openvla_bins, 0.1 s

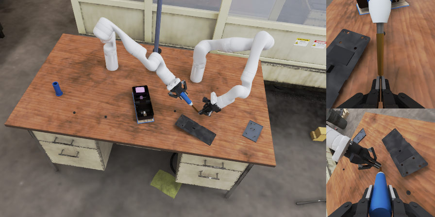R 123 -87 1595, 57 56 60, -75 66 10, 30. L 260 23 1706, -65 40 65, 14 -78 61, 2. Camera 2151, 5 -61 -79

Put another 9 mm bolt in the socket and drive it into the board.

128 128 128 135 136 137 59 128 128 128 128 128 128 0
